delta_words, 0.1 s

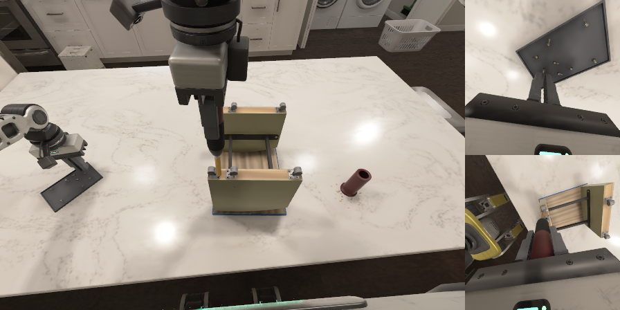R -28 203 215, 0 100 0, 7 0 100, 30. L -479 519 345, 0 100 0, -98 1 -20, 7. Base. Head -4 53. Camera 1308, 0 80 60, 100 0 0

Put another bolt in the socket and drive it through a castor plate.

R left 1 near 1 close 10 L down 1 tipaway 0 open 1 B500500500 E500500
